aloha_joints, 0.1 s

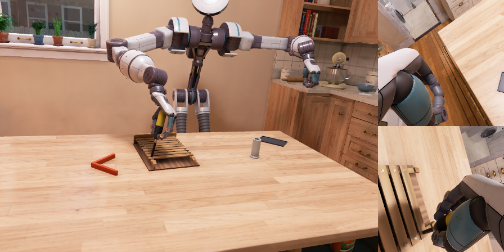R joints 91 56 -80 79 65 -46 -16, 862 -455 133, 16 -39 -91, 79 60 -12, 21, tips 22 39 152, 33 79 154, 9 81 154. L joints 90 91 -70 121 69 -57 36, 598 482 305, 0 0 -100, -100 0 0, 0, tips 24 -50 133, 28 -64 135, 9 -54 88. Torso joints 490. Base. Camera 2050 -702 539, -91 30 -29, 29 96 8
[1.570, 1.593, -1.225, 2.110, 1.199, -0.990, 0.631, 0.00, 0.024, -0.050, 0.133, 0.028, -0.064, 0.135, 0.009, -0.054, 0.088, 1.581, 0.981, -1.396, 1.381, 1.130, -0.796, -0.288, 0.17, 0.022, 0.039, 0.152, 0.033, 0.079, 0.154, 0.009, 0.081, 0.154, 0.490, 0.000, 0.000, 0.000]

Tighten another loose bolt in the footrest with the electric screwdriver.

[1.572, 1.594, -1.223, 2.111, 1.199, -0.990, 0.631, 0.00, 0.024, -0.051, 0.133, 0.028, -0.064, 0.134, 0.009, -0.054, 0.088, 1.601, 0.989, -1.428, 1.407, 1.094, -0.785, -0.250, 0.05, 0.025, 0.062, 0.144, 0.032, 0.072, 0.152, 0.009, 0.068, 0.149, 0.490, 0.000, 0.000, 0.000]
